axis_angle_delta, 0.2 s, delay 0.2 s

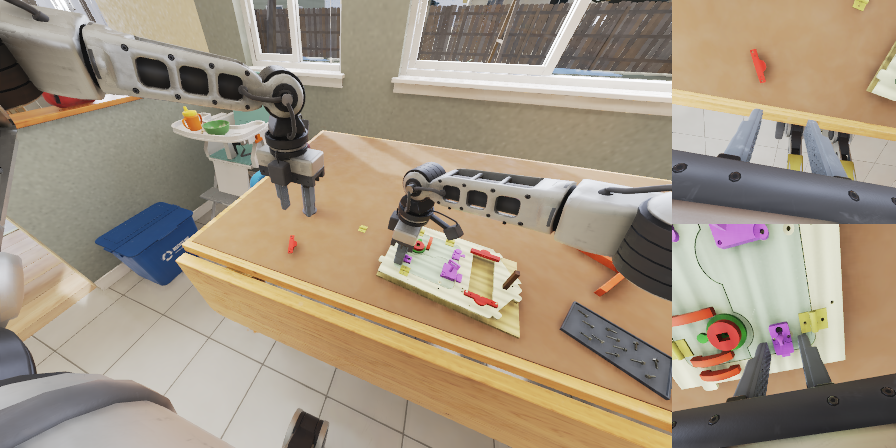R 518 -3 36, 1 1 -100, -99 17 0, 32. L 442 228 181, 1 0 -100, -7 -100 0, 48. Base. Head 20 42. Camera 119 28 466, 70 25 -67, 34 -94 0

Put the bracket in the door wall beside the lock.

right position: 0.0 0.1 1.2; gripper: 3.5
base: 0.0 0.0 0.0
